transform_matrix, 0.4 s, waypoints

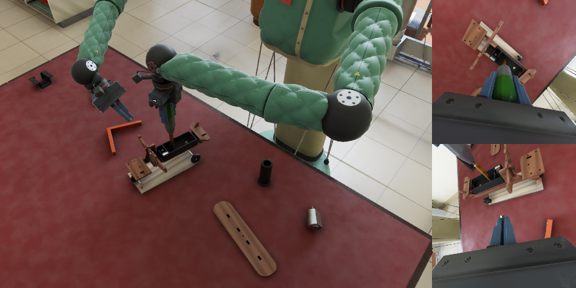R 729 -273 133, -18 69 -70, 94 -9 -33, 3. L 700 -90 234, 1 0 -100, -98 -21 -1, 33. Camera 1254 583 1057, -51 -44 -74, -65 76 0
right matrix: 0.292 0.940 -0.176 0.729 0.720 -0.095 0.687 -0.273 0.629 -0.327 -0.705 0.133; gripper: 0.003
left matrix: 0.211 -0.977 0.010 0.700 -0.978 -0.211 0.002 -0.090 0.000 -0.010 -1.000 0.234; gripper: 0.033

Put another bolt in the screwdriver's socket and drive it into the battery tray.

right matrix: 0.057 0.977 -0.205 0.755 0.597 0.131 0.792 -0.197 0.800 -0.168 -0.576 0.153; gripper: 0.000
left matrix: 0.211 -0.978 -0.001 0.700 -0.978 -0.211 0.001 -0.090 -0.002 0.001 -1.000 0.230; gripper: 0.020
